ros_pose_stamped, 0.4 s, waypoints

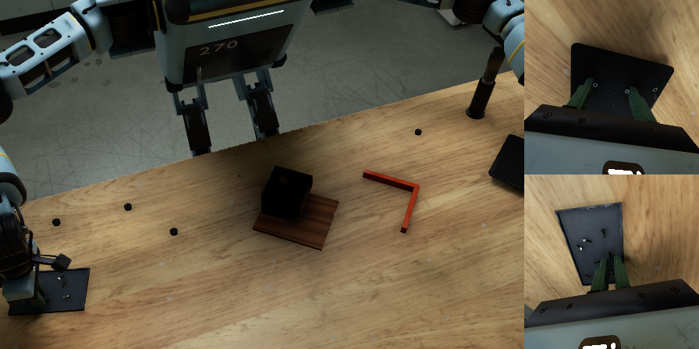R 510 -561 29, -1 -1 -100, 99 -16 -1, 11. L 564 576 36, 0 0 -100, 58 -81 0, 62. Camera 1156 -320 1022, -61 22 -77, 35 94 -1
right_pose: {position: {x: 0.5098, y: -0.5613, z: 0.0293}, orientation: {x: -0.761, y: -0.648, z: 0.006, w: 0.001}}
right_gripper: {position: 0.0111}
left_pose: {position: {x: 0.5635, y: 0.5762, z: 0.0365}, orientation: {x: -0.952, y: -0.307, z: 0.001, w: 0.002}}
left_gripper: {position: 0.0624}

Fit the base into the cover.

right_pose: {position: {x: 0.5091, y: -0.5615, z: 0.0298}, orientation: {x: -0.764, y: -0.645, z: 0.006, w: -0.001}}
left_pose: {position: {x: 0.5621, y: 0.5599, z: 0.0967}, orientation: {x: -0.952, y: -0.307, z: 0.002, w: 0.001}}
left_gripper: {position: 0.0524}
